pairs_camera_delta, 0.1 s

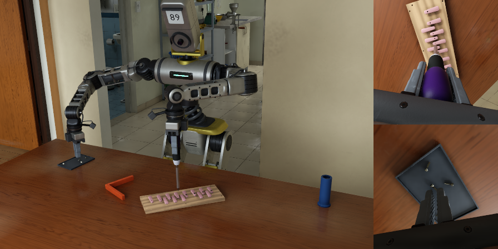R -516 141 2037, 2 94 33, 56 26 -78, 7. L -39 89 1596, 3 94 33, 20 -33 92, 34. Base. Camera 829, -2 -94 -33

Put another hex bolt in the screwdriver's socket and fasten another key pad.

R: position x=+0 y=+0 z=-1 rotation rx=-0.3 ry=-13.4 rz=-4.7 grip=+2 | L: position x=+0 y=-1 z=+0 grip=-10 | base forward=+0 left=+0 turn_left=+0.0
